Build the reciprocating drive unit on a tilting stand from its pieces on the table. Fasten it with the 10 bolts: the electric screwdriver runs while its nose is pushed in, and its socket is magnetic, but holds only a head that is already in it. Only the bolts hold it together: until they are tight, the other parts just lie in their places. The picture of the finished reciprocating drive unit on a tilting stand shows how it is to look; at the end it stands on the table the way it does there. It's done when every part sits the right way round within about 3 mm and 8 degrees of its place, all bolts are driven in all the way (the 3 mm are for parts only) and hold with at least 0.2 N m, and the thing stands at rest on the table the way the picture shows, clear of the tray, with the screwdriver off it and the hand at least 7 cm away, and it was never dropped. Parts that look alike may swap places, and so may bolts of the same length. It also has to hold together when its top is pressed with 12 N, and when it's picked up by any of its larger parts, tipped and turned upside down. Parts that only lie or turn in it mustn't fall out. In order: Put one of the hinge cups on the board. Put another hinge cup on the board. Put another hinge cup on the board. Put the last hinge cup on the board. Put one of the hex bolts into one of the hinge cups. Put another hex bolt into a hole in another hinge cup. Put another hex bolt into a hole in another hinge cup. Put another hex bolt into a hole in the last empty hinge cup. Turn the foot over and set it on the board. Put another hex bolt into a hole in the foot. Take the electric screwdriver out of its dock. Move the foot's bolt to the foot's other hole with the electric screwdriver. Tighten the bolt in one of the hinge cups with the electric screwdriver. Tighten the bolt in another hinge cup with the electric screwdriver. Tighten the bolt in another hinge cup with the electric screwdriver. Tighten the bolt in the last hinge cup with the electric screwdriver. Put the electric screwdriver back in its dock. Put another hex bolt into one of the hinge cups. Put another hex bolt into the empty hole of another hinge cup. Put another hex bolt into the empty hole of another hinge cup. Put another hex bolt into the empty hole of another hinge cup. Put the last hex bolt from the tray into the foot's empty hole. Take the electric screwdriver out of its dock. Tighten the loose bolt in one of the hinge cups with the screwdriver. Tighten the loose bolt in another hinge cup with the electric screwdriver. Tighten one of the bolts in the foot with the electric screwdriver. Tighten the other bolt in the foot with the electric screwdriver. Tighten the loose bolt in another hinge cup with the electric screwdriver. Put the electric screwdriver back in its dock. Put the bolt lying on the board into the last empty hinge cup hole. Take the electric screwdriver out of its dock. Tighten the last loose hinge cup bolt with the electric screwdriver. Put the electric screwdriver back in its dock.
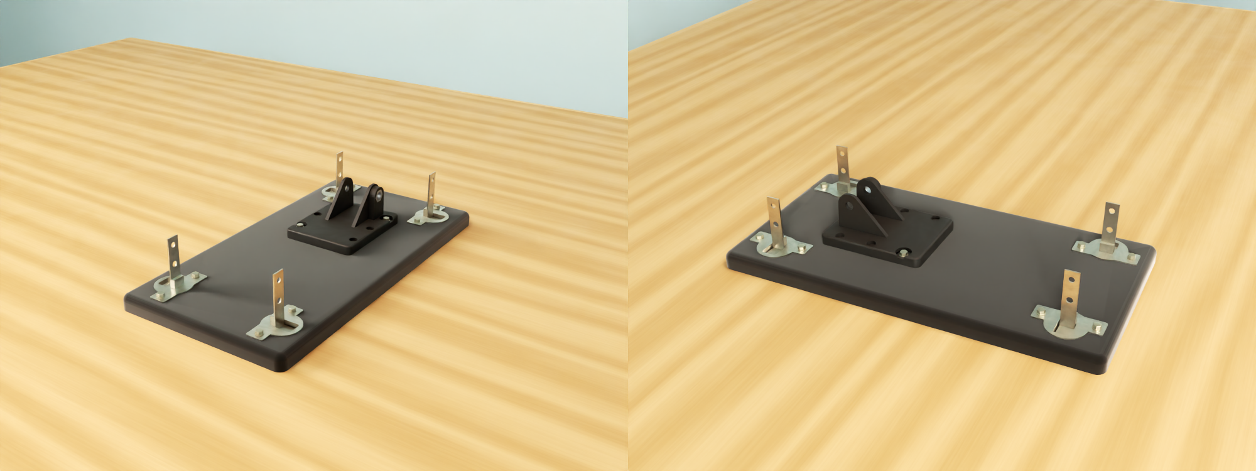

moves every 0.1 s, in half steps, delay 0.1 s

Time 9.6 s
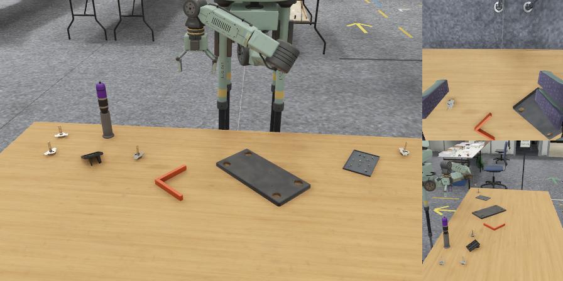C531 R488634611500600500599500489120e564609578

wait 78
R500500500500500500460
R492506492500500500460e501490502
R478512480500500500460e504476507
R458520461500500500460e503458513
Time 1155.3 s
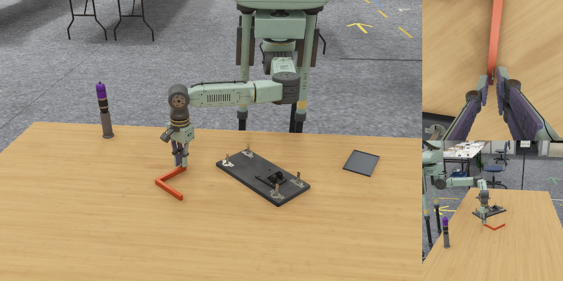C531 R476689536500600500423500564012e564628553

R501480502500500502500
R501472502495500505500
R504474501482500514500
R503482503471500524500e562482501
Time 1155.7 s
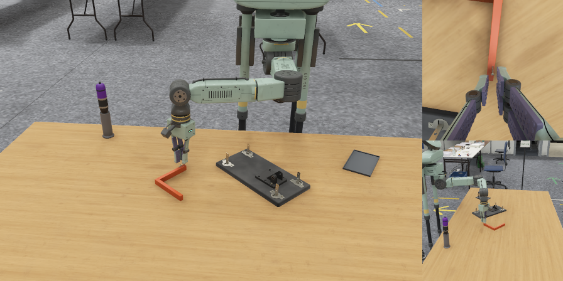C531 R476684537493599492423500564012e568626553

R507494504459500533500
R506502508451500539500
R506508510451500541500
R508506510448500543500
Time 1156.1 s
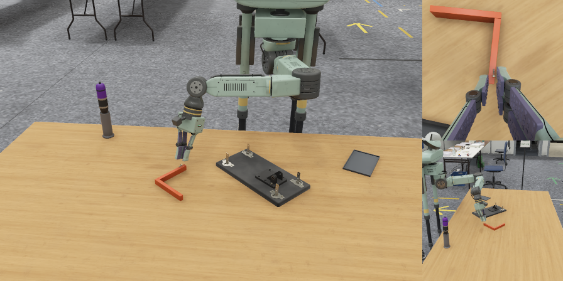C531 R477684538467586460423501564012e585625554

R510506511448500543500
R509504513448502543500
R507502512449502541500
R508502510451500541500
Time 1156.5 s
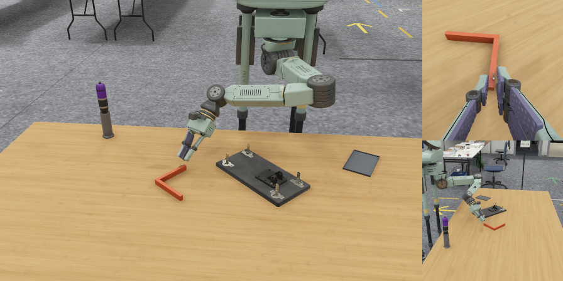C531 R479685541446553435424500564012e598636556

R504504507454500538500
R501510502462500530500
R497518497475500519500
R494522490487498509500
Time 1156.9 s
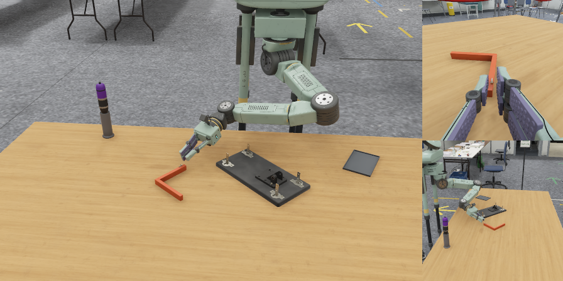C531 R479688541438527426423500564012e602653560

R494518490
R498510493
hold
hold
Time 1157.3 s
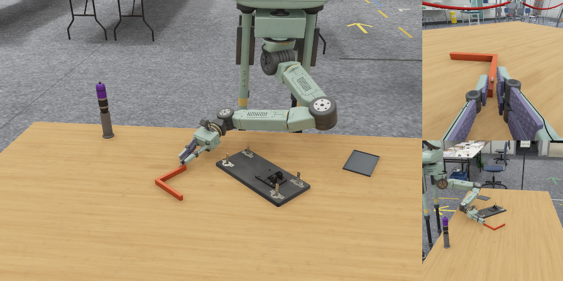C531 R479689540438526426423500564012e601656560

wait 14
R498500500
R497502497
R493504494
R492504492500498500500
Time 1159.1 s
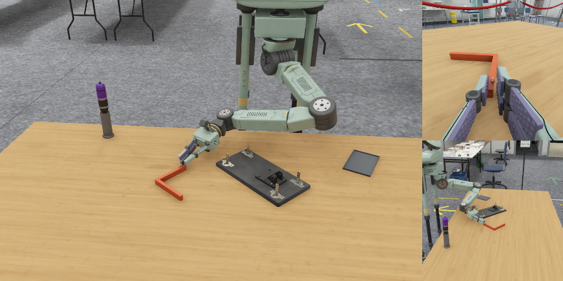C531 R478690540438526426423500564012e601656560

R492502492
R496502493
R497502495
R499504498
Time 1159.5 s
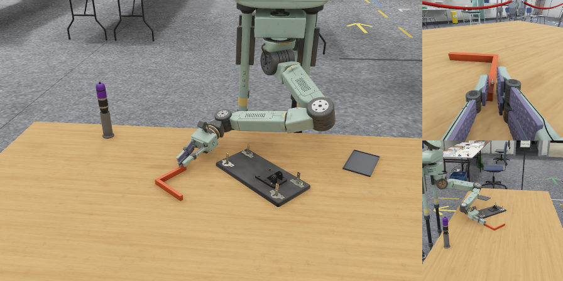C531 R477690538439526425422500563012e599656560

hold
hold
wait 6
R500500500500500500488
hold
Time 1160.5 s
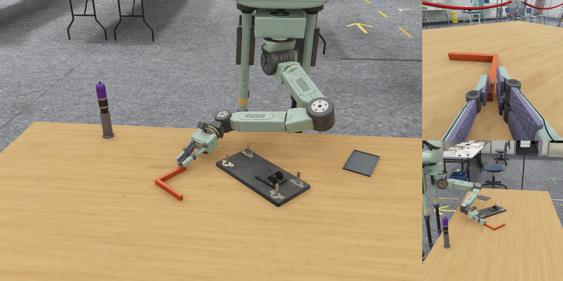C531 R477691538439526425422500563010e599657560

hold
hold
hold
hold
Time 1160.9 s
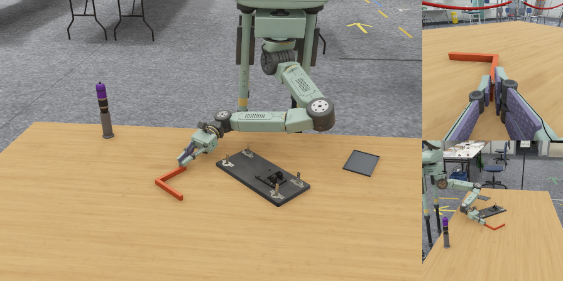C531 R477691538439526425422500563005e599657560

hold
hold
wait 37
R498496500
R498490500
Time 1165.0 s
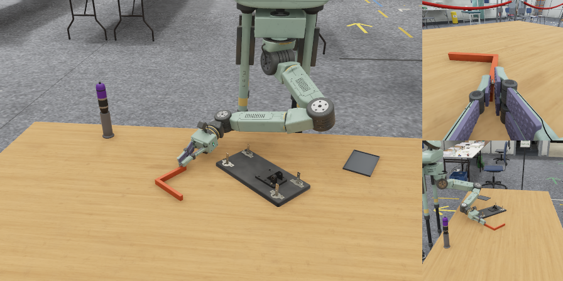C531 R477690538439526425422500563005e599656560

R498480501
R501470502502500499500
R508462500505498495500
R515462498510498492500
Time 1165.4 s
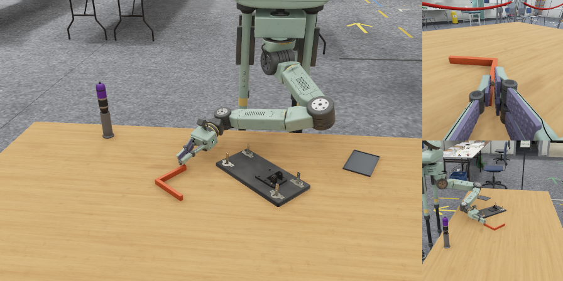C531 R477685538440528425422500563005e600652559

R524466496515500487500
R528472497520500484500
R530476497521500482500
R530478497521500482500
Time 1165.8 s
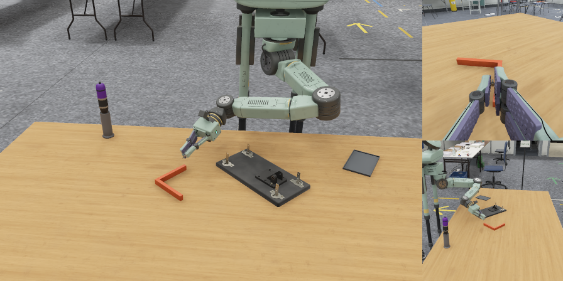C531 R482679538443541429422500563005e604640559

R530478495521500482500
R528476497522498485500
R526476496527492490500
R525478498533484498500
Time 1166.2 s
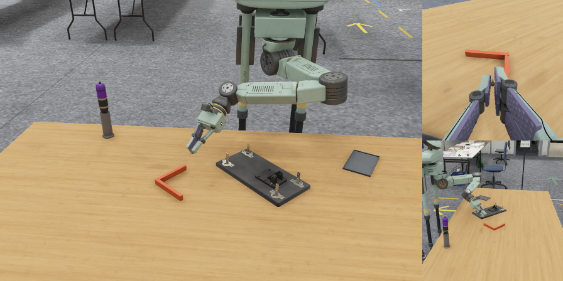C531 R488674537450559437421498561005e607628560

R528478497539472508500
R530478497544462515500
R530482497545456517500
R532486496547454518500
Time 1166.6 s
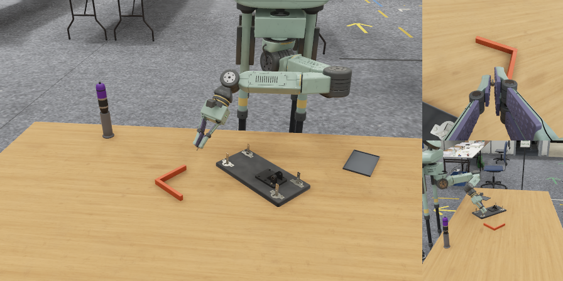C531 R493670536457571445411479541005e609627561

R534492496546450515500
R536496496542450512500
R538500495541448510500
R541500494541446510500
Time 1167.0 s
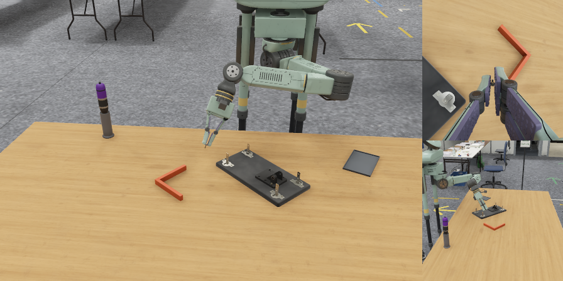C531 R500668536467583456407463500005e610630561

R539502493539444508500e498500500
R539504493538442505500
R536504495534442502500
R538502497533440500500
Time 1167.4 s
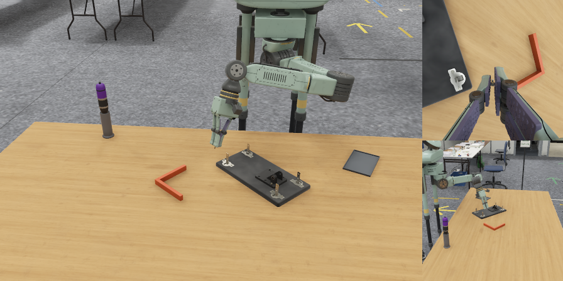C531 R508669534477592469419465454005e610631561

R536500496532440497500e491488496
R536500496530440495500
R538500497526438494500
R538502497524436496500
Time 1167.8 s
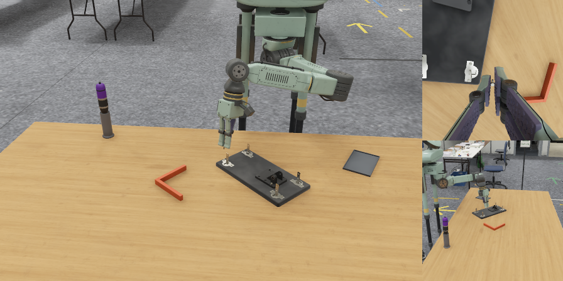C531 R516669533489598484447481418005e609629561

R536498495517438498500e507490506
R536500496512438501500
R538500495506436501500
R538498495503438503500
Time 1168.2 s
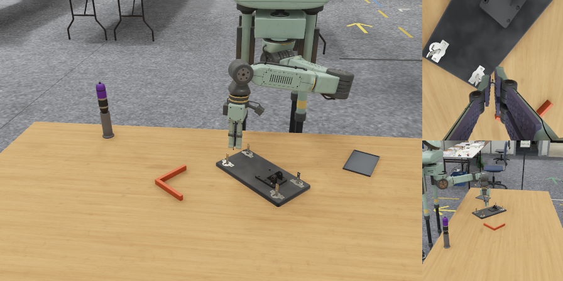C531 R525669532496600492493491401005e612628562

R538500495503438505500e531496516
R536502495503440505500
R536502495503438505500
R538506495503438505500e530504520
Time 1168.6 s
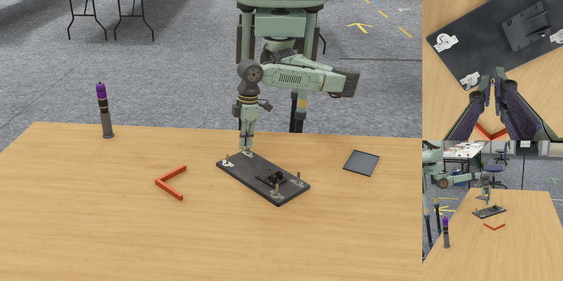C531 R531669531496600492531493405005e618628565

R537504493503438505500
R537506493503436505500
R536506495503436505500
R536512496503438505500e530502522
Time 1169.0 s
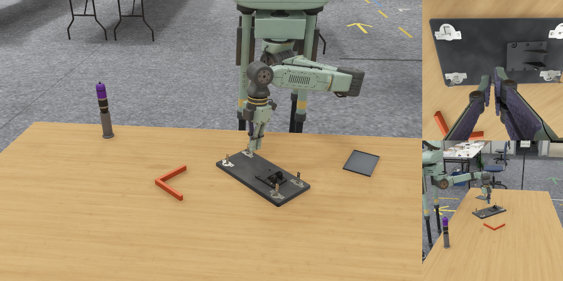C531 R540670530496600492574498433005e624629569

R536510495503440505500
R535508492503440505500
R534506494503438505500
R534510496503438505500
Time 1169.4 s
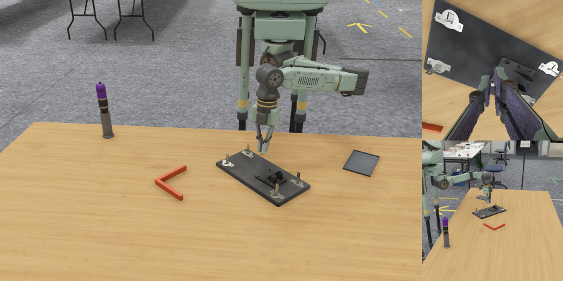C531 R547672529496600493596502471005e629630573

R528516495501450504500e522504518
R522526495501462502500
R513538497500478502500
R506548499500490500500
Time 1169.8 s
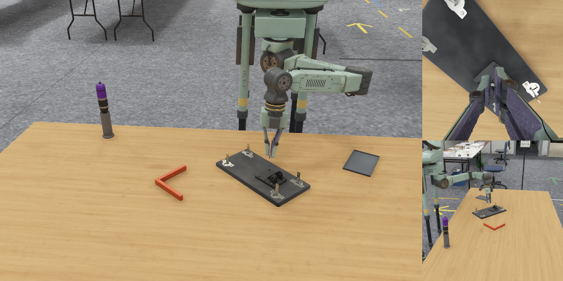C531 R552676528496600493600504498005e632632576

R502540500
R500530502
R500514502
hold
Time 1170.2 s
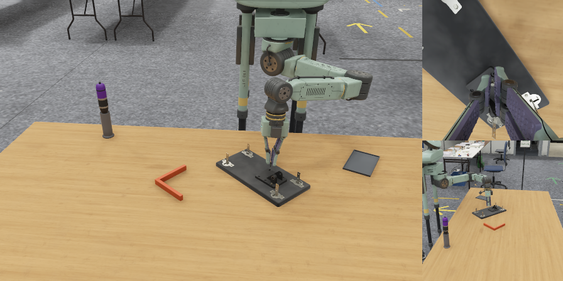C531 R552683528496600492600504500005e633636576

hold
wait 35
R500502500
R500504500499500496500
R498506500500500492500
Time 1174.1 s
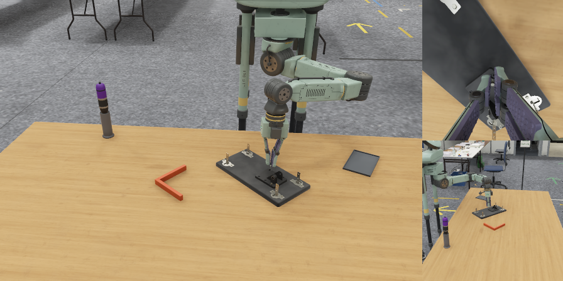C531 R552684528496600492600504500005e632636576

R498508500
R498510500
R500510500
R502510500
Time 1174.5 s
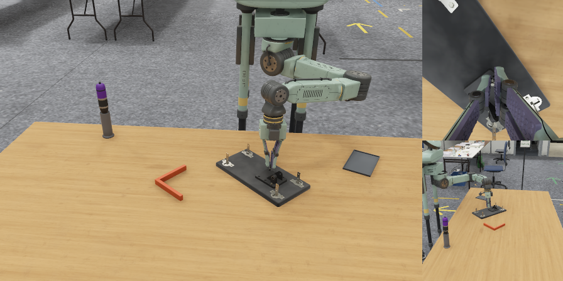C531 R552686528500600492600500500005e631636575

R501508502
R500506502
R498504500
R498504500
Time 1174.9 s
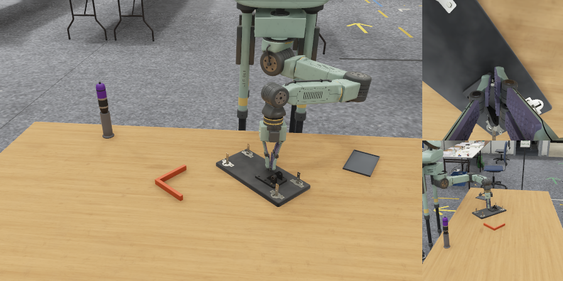C531 R552687528499600492600501500005e631637575

R500504500
R500504500
R500504500
R500500500
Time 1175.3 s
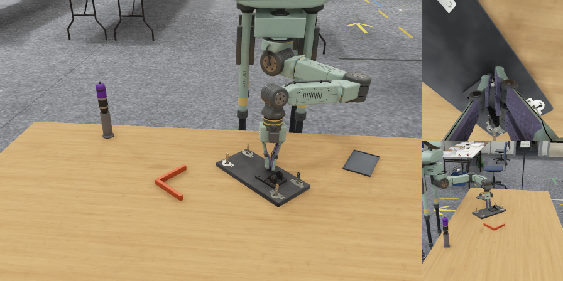C531 R552687528499600492600501500005e631637575

hold
hold
hold
hold
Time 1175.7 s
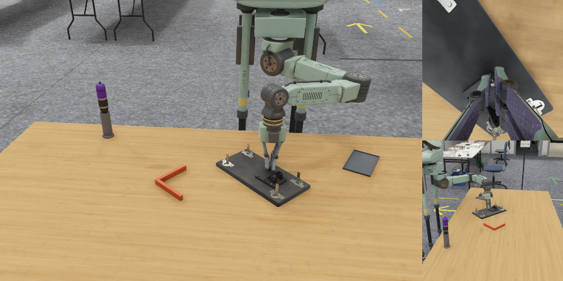C531 R552687528499600492600500500005e631637575

hold
hold
hold
R500502500
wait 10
R502504500
hold
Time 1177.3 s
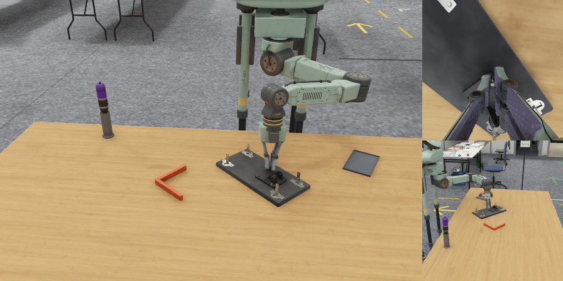C531 R552687528499600492600501500005e631637575

hold
R501502502
hold
hold
